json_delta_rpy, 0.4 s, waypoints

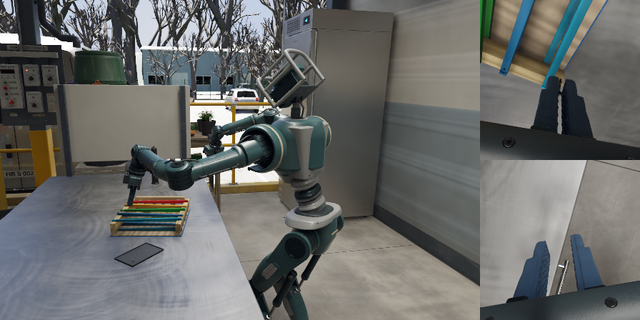R 637 -156 917, 36 -10 -93, -22 -97 1, 24. L 504 474 898, 17 18 -97, -78 63 -2, 6. Base. Camera -654 1276 1387, 59 -78 -22, -80 -60 1

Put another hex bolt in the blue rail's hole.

{"right": {"position": {"x": 0.0, "y": 0.0, "z": -0.1}}, "left": {"position": {"x": 68.8, "y": -15.8, "z": -11.4}, "rotation": {"roll": 16.4, "pitch": -12.4, "yaw": -2.9}, "grip": 0.03}, "base": {"forward": 0.1, "left": 0.1, "turn_left": 0.0}}
